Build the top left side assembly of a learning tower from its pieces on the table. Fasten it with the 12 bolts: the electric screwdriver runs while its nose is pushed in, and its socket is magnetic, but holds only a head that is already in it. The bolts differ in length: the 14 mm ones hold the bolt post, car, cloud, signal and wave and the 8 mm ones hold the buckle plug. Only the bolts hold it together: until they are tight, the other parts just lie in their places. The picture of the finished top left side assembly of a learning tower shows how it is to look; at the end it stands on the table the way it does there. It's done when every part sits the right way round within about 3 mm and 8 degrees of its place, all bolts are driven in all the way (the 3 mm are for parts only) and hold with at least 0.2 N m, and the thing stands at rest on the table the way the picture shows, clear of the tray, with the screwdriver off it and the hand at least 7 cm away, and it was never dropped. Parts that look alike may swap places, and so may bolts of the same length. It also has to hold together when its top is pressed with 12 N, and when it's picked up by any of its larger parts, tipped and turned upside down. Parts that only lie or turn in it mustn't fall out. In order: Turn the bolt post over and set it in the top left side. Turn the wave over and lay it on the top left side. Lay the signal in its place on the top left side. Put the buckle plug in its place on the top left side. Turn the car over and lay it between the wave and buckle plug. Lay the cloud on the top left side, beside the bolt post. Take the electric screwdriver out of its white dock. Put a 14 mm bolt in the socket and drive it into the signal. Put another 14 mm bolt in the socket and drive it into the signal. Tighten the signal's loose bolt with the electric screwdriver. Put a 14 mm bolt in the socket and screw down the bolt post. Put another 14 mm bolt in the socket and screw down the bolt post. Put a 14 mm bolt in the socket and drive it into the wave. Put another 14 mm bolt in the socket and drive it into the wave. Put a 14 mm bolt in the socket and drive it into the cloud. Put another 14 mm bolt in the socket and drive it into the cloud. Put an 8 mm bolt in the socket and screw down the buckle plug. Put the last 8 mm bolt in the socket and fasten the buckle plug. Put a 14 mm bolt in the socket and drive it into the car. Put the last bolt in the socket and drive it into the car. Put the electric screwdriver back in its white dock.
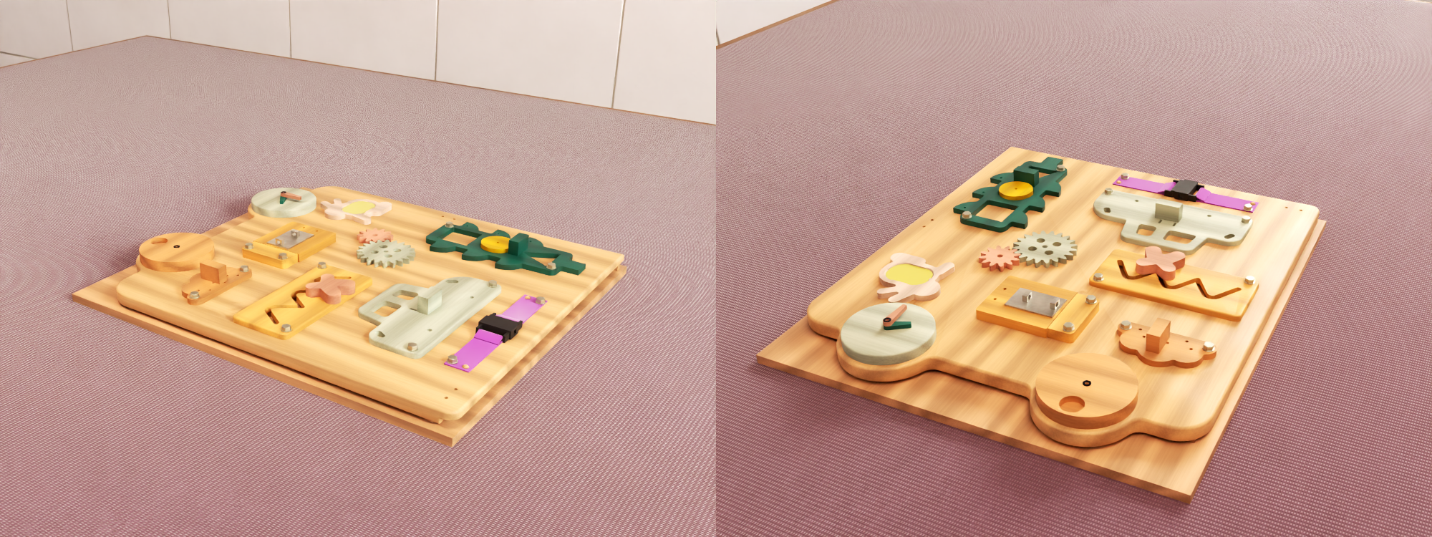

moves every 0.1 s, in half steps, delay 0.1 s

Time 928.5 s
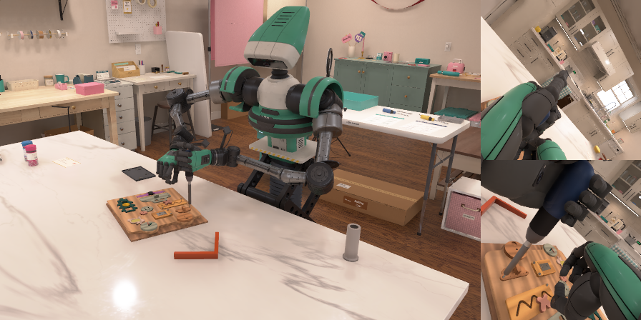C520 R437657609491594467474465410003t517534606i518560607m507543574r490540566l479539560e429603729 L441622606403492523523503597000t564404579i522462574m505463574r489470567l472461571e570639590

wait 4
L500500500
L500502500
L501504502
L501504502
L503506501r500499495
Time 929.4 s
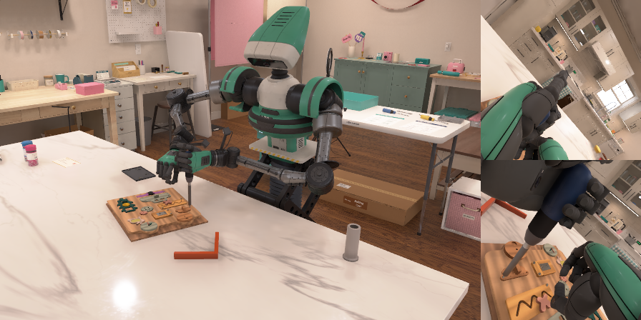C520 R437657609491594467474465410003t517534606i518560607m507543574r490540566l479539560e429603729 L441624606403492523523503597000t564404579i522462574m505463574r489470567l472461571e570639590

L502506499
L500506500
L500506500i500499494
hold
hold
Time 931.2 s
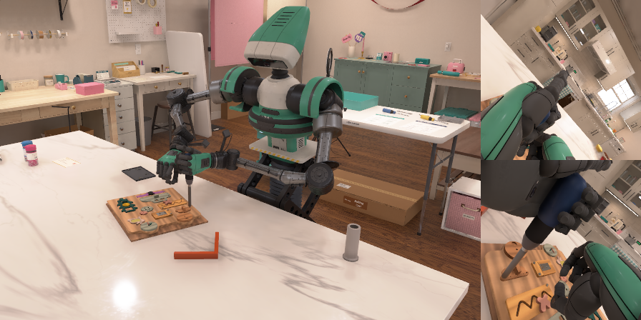C520 R438657609491594466474465410003t517534606i518560607m507543574r490540566l479539560e429603729 L441626606403493523523504597000t564404579i522462574m505463574r489470567l472461571e570640591

hold
hold
hold
Le512526532
L502510499
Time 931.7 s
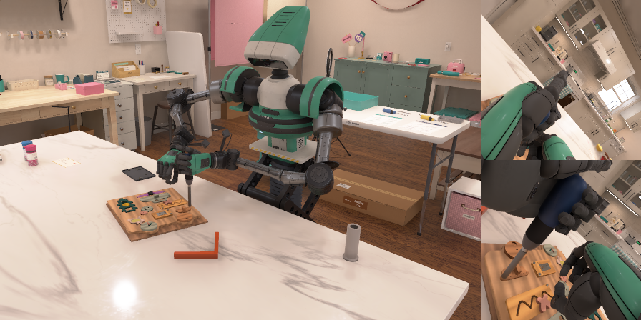C520 R438657609491594466474465410003t517534606i518560607m507543574r490540566l479539560e429603729 L441626606403493523523504597000t564404579i522462574m505463574r489470566l472461571e570640591

hold
L502510499
hold
L499512498
hold
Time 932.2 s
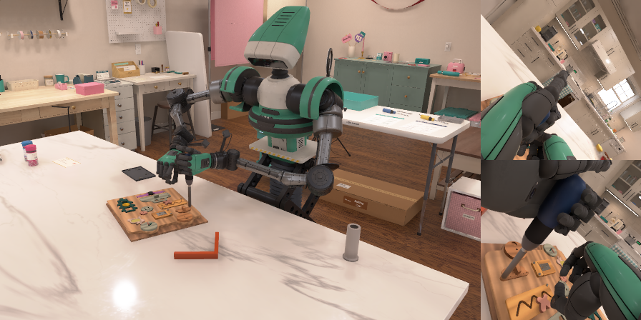C520 R438657609491594466474465410003t517534606i518560607m507543574r490540566l479539560e429603729 L441626606403493524523504597000t564404579i522462574m505463574r489470566l472461571e571643594

hold
hold
L502512499
hold
hold
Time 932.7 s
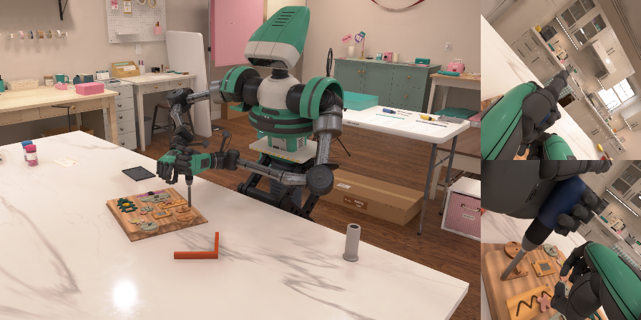C520 R438657609491594466474465410003t517534606i518560607m507543574r490540566l479539560e429603729 L441626606403493524523504597000t564404579i522462574m505463574r489470566l472461571e571643594

L501512497
hold
hold
hold
hold
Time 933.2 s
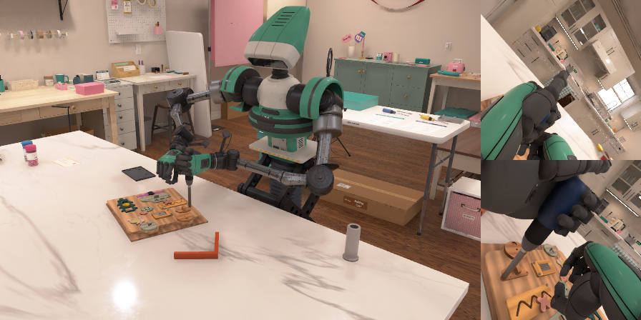C520 R438657609491594466474465410003t517534606i518560607m507543574r490540566l479539560e429603729 L441626606403493524523504597000t564404579i522462574m505463574r489470566l472461571e571643594

hold
hold
L501512497
hold
hold
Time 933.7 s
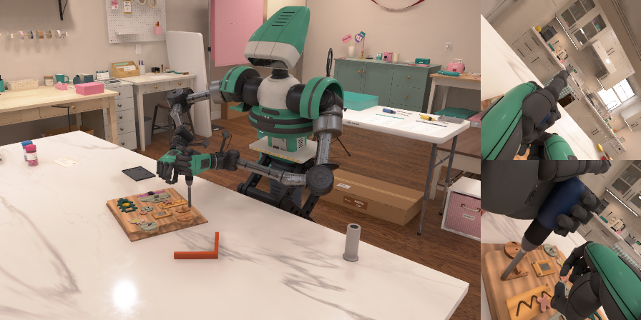C520 R438656609491594466474465410003t517534606i518560607m507543574r490540566l479539560e429603729 L441626606403493524523504597000t564404579i522462574m505463574r489470566l472461571e571643594

L502512499
hold
hold
hold
L501512497
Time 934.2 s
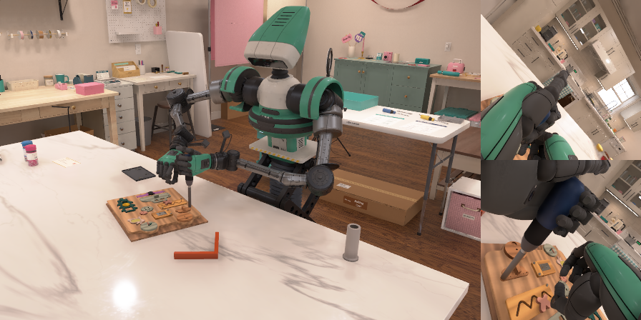C520 R438657609491594466474465410003t517534606i518560607m507543574r490540566l479539560e429603729 L441627606403493524523504597000t564404579i522462574m505463574r489470566l472461571e571643595

hold
hold
hold
hold
L502512499
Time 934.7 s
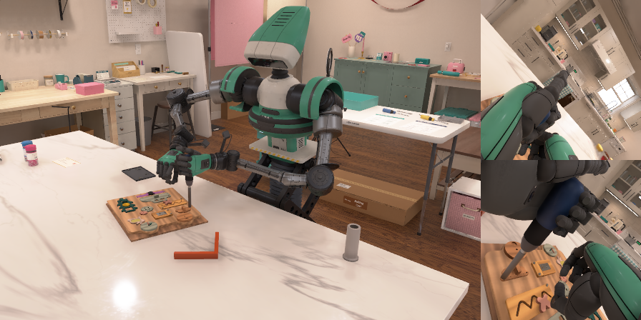C520 R438657609491594466474465410003t517534606i518560607m507543574r490540566l479539560e429603729 L441627606403493524523504597000t564404579i522462574m505463574r489470566l472461571e571643595

hold
hold
L499512498
hold
hold
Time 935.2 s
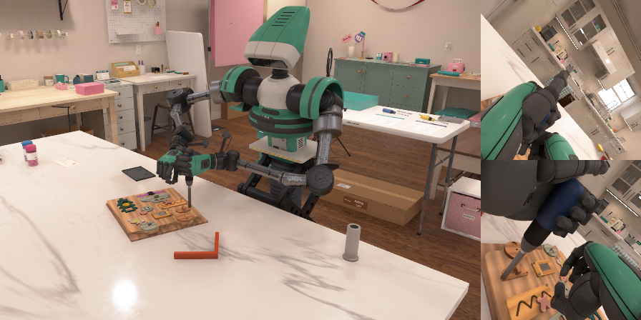C520 R438656609491594466474465410003t517534606i518560607m507543574r490540566l479539560e429603729 L441627606403493524523504597000t565404579i522462574m505463574r489470566l472461571e571643595

hold
hold
hold
hold
hold
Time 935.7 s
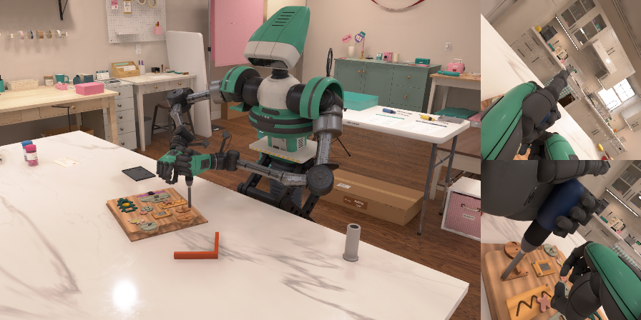C520 R438657609491594466474465410003t517534606i518560607m507543574r490540566l479539560e429603729 L441627606403493524523504597000t565404579i522462574m505463574r489470567l472461571e571643595

hold
hold
hold
hold
hold
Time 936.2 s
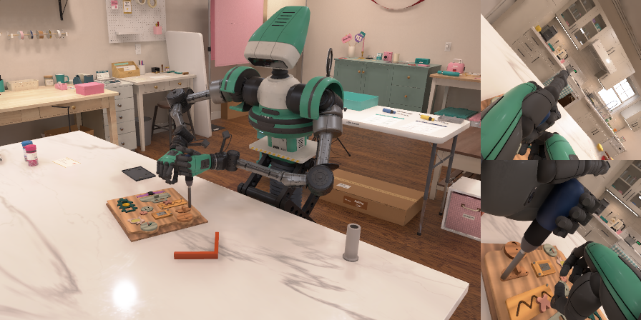C520 R438656609491594466474465410003t517534606i518560607m507543574r490540566l479539560e429603729 L441627606403493524523504597000t565404579i522462574m505463574r489470567l472461571e571643595

hold
hold
hold
L501510497503498501500
L503506496503494501500
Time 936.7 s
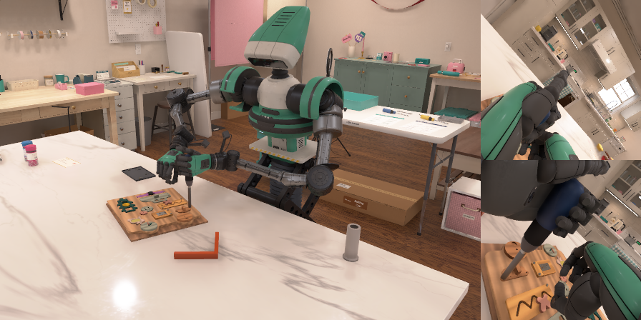C520 R438656609491594466474465410003t517534606i518560607m507543574r490540566l479539560e429603729 L441627606403493523523504597000t565404579i522462574m505463574r489470567l472461571e571643595

L503498496501492502500l500500497
R500500500 L502492495501492502500i500499494
L503490496
L502486499
L502484499
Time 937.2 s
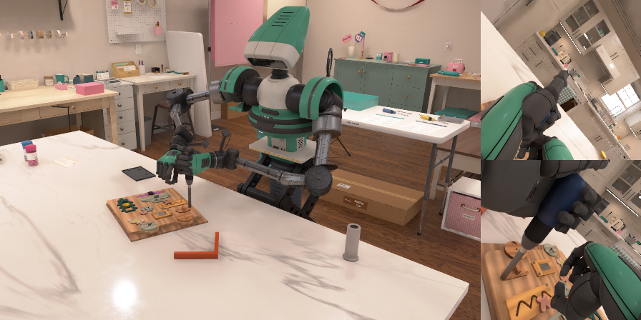C520 R437657609491594467474465410003t517534606i518560607m507543574r490540566l479539560e429603729 L441626605402492518518503598000t564404579i522462574m505463574r489471566l472461571e571644596

Lr500498495
hold
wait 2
L501492502
L501480502
L500472500
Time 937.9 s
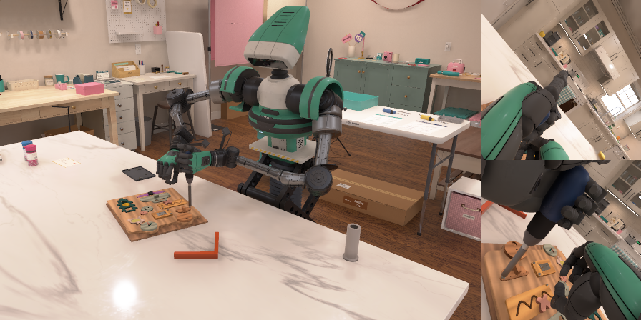C520 R437657609491594467474465410003t517534606i518560607m507543574r490540566l479539560e429603729 L441623605402492518518503598000t564404579i522462574m505463574r489471566l472461571e570644595

L500472500
L501478502
hold
L500496500
hold
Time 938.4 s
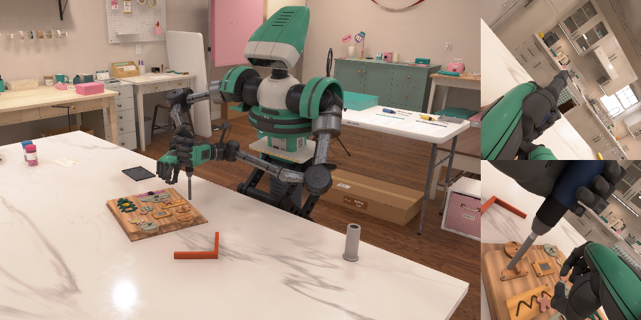C520 R437657609491594467474465410003t517534606i518560607m507543574r490540566l479539560e429603729 L441618605402492518518503598000t564404579i522462574m505463574r489471566l472461571e569642594

hold
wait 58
L504498494503498501500e502496495
L511498481507498505500
L517496467512498512500e520496490
L524496454519496515500e527494487
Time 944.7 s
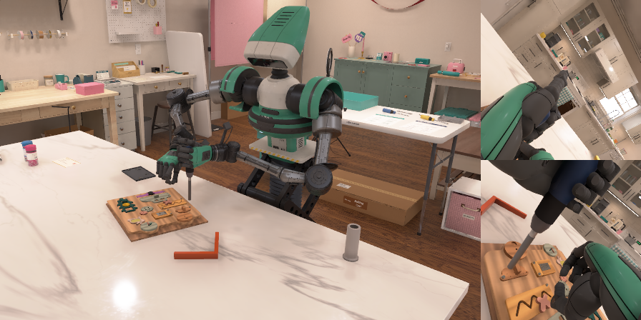C520 R437657609491594466474465410003t517534606i518560607m507543574r490540566l479539560e429603729 L443617601402486516517499599000t564404579i522462574m505463574r489471566l472461571e571642593

L531494446523496520500e533494486
L538494441528498524500e539494488
L543494438532500529500e542496490
L545494438534500532500e541494493
L548494438537502533500e539494494
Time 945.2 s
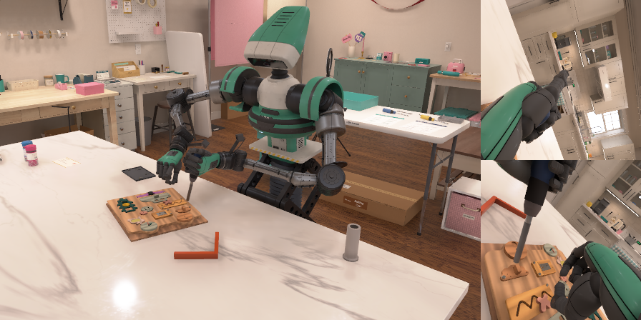C520 R437657609491594467474465410003t517534606i518560607m507543574r490540566l479539560e429603729 L452615587408463509518479596000t564404579i522462574m505463574r489471566l472461571e579641591

L548492440537504535500e540494496
L548494443538506532500e538492497
L548494445537506531500e538490495
L548494452535506530500e538488495
L543494456531508527500
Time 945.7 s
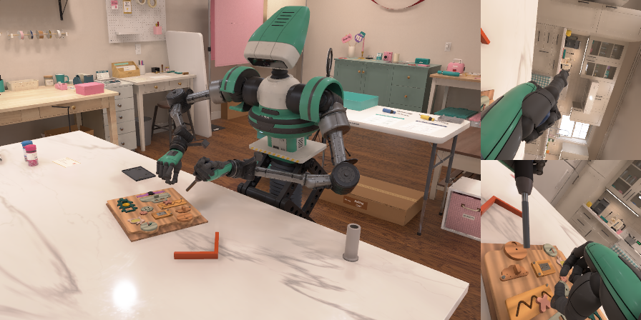C520 R437657609491594467474465410003t517534606i518560607m507543574r490540566l479539560e429603729 L466613570424436495532456584000t564404579i522462574m505463574r489471566l472461571e591639590

L536492464527508522500m500499494e530486494
L529494472521506516500
L522496480516504510500
L513496489510504506500l500500497
hold
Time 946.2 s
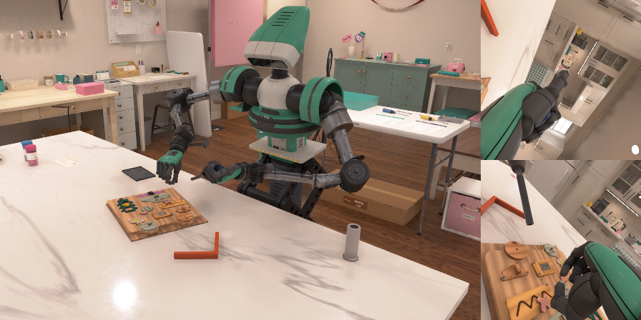C520 R438657609491594467474465410003t517534606i518560607m507543574r490540566l479539560e429603729 L475612562434426485544446572000t564404579i522463574m505463574r489471566l472461571e598636589

hold
hold
Li500499494
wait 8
R500500504500502500500
R495502516502510499500
R486504534501520497500
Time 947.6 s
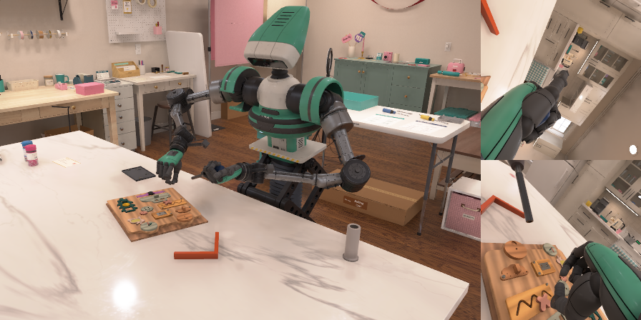C520 R437657610491594467473466410003t517534606i518560607m507543574r490540566l479539560e429603729 L475612562435426485545446571000t564404579i522463573m505464574r489471566l472462571e599636589

R475508557502534495500
R465514578503546492500
R461516588504554489500
R460516591504556489500
R460516591505556491500
